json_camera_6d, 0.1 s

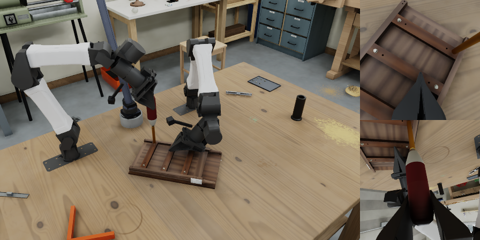R -101 -55 1083, 72 52 46, -11 -57 82, 35. L -32 109 1133, -58 70 42, -11 -57 81, 0. Camera 782, -2 -82 -58
{"right": {"position": [-0.101, -0.055, 1.083], "rotation": [-0.688, 0.636, 0.350, -0.110, -0.568, 0.816], "gripper": 0.035}, "left": {"position": [-0.032, 0.109, 1.133], "rotation": [-0.809, -0.424, -0.408, -0.111, -0.572, 0.813], "gripper": 0.000}}

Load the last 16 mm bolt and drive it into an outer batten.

{"right": {"position": [-0.101, -0.055, 1.083], "rotation": [-0.688, 0.636, 0.350, -0.110, -0.568, 0.816], "gripper": 0.030}, "left": {"position": [-0.032, 0.109, 1.133], "rotation": [-0.808, -0.426, -0.408, -0.109, -0.572, 0.813], "gripper": 0.000}}
